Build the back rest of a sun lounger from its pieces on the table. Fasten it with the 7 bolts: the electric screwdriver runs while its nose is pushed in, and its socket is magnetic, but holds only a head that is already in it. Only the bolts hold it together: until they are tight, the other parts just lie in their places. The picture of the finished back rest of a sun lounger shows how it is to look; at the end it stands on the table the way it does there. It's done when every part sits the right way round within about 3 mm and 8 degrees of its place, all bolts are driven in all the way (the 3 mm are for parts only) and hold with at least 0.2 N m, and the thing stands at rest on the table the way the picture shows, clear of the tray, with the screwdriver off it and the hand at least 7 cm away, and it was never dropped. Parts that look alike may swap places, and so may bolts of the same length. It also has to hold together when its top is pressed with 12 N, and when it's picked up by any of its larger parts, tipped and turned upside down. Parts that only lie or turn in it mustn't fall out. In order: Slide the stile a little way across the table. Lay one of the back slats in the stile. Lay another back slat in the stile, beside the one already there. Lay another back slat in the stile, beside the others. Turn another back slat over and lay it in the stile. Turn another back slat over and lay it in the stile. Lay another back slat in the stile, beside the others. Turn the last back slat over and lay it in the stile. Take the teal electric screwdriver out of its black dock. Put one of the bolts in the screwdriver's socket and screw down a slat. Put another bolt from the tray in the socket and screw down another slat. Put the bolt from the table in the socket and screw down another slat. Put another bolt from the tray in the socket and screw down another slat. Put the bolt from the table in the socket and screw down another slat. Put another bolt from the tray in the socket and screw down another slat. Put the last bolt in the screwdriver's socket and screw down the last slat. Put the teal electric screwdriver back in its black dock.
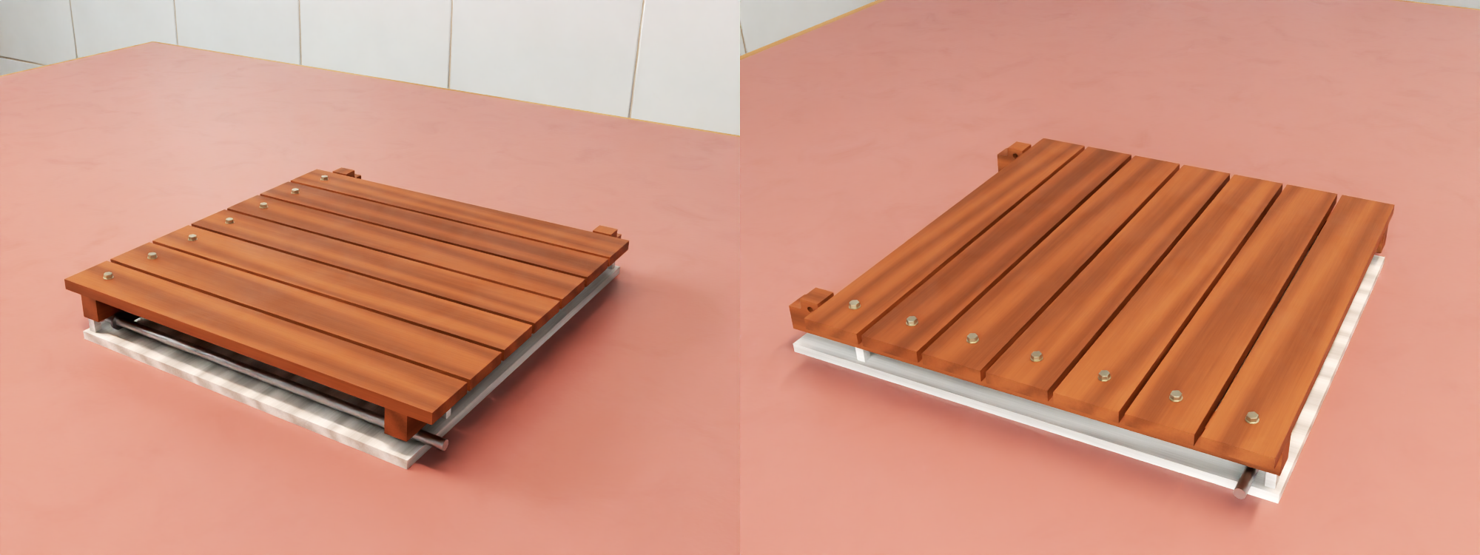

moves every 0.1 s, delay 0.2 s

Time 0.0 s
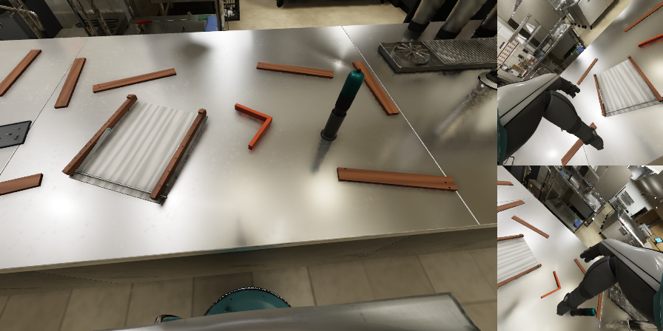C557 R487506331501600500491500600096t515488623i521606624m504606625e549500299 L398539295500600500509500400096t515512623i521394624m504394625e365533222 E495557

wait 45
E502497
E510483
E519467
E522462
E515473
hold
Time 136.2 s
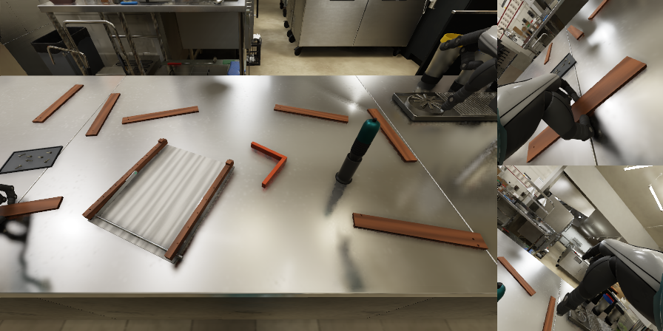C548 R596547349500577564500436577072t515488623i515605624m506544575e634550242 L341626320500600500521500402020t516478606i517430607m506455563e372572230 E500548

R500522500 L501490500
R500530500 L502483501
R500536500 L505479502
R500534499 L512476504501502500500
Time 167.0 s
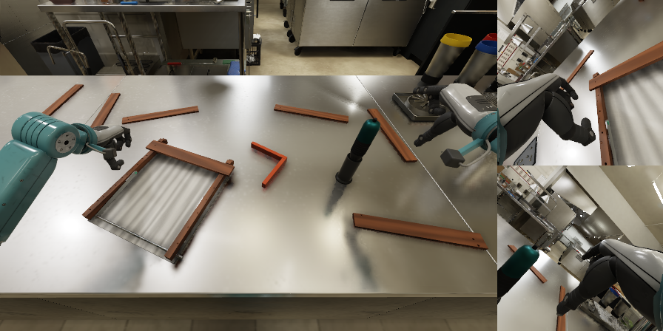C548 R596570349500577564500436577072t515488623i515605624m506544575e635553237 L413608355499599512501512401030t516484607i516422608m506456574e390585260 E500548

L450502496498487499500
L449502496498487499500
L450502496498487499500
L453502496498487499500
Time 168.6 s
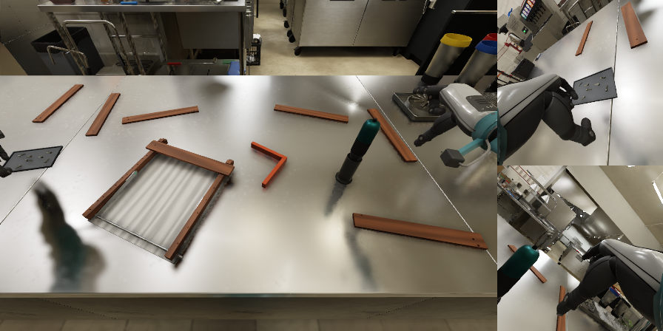C548 R596570349501577564500436577072t515488623i515605624m506544575e635554237 L334611347501600501567500426030t516484607i516422608m506456574e382570264 E500548

hold
hold
hold
hold
hold
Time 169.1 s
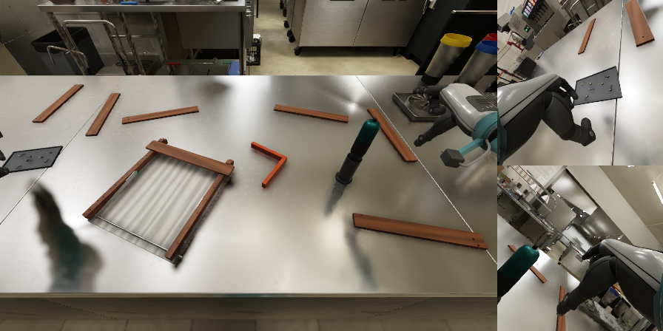C548 R596570349500577564500436577072t515488623i515605624m506544575e635554237 L332611347500600500568500427030t516484607i516422608m506456574e382569265 E500548

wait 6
B501499494
B502497483
B503495468
B504494455
B506492445
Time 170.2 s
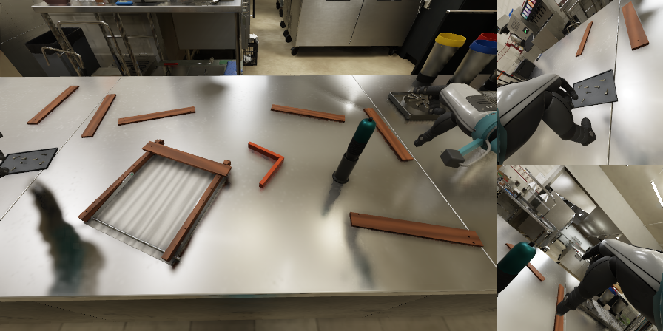C548 R596570349501577564500436577072t515488623i515605624m506544575e635554237 L332611347500600501568500427030t516484607i516422608m506456574e382569265 E500548

B507490437
B507489431
B506489429
B506490431
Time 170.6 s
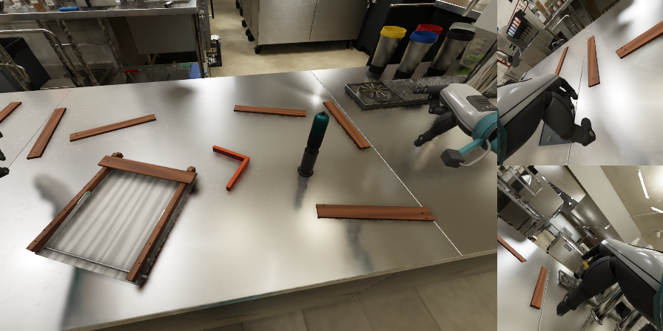C548 R596570349501577564500436577072t515488623i515605624m506544575e635553237 L332611347500600500568500427030t516484607i516422608m506456574e382569265 E500548

B506490435
B506491441
B505493450
B504495462
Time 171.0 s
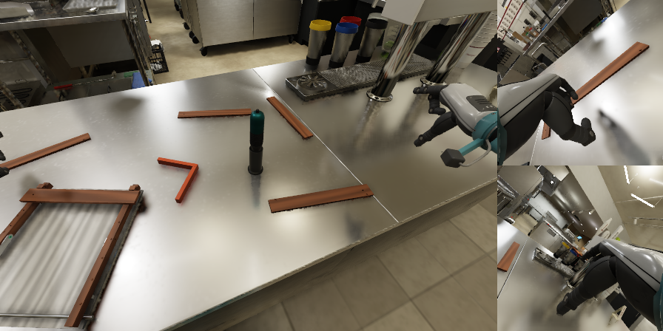C548 R596570349500577564500436577072t515488623i515605624m506544575e635553237 L332611347500600500568500427030t516484607i516422608m506456574e382569265 E500548

B503497476
B501498490
B501499492
B503499482
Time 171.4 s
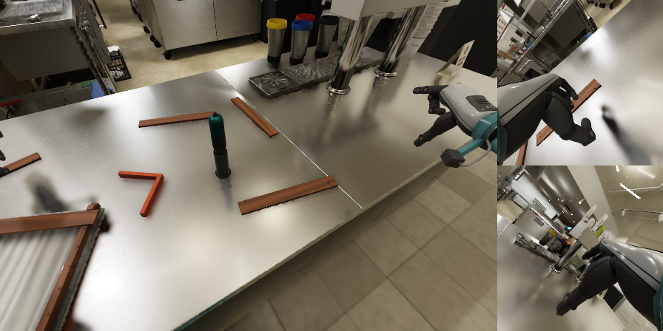C548 R595570349500577564500436577072t515488623i515605624m506544575e634553237 L332611347500600500568500427030t516484607i516422608m506456574e382569265 E500548

B505498467
B507496454
R501500500 B509495443
B511495436
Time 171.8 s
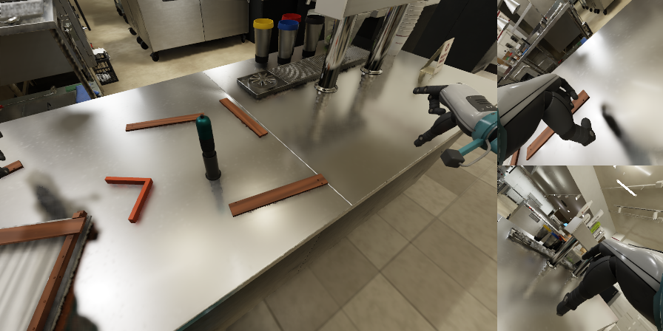C548 R596570349501577564500436577072t515488623i515605624m506544575e636554236 L332611347500600501568500427030t516484607i516422608m506456574e383569267 E500548

B511495431
B511494429
B511494430
B510495435
